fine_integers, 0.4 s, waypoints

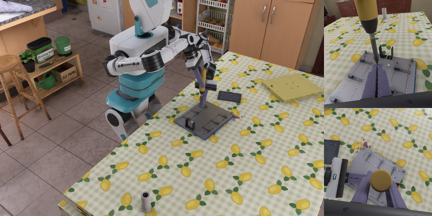R 424 52 252, 40 10 -91, 24 -97 0, 31. L 416 64 90, 27 -83 -48, -95 -30 0, 2. Base. Camera 1045 -1211 1153, -46 65 -61, 82 57 -2
42398,5165,25175,-30011,-3649,-6514,3113,41642,6425,8970,18477,-13516,10912,163,0,0,0

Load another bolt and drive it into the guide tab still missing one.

42347,5096,25202,-30850,1248,-6689,40,41550,6482,9885,18476,-13528,10922,23,-15,2,-3
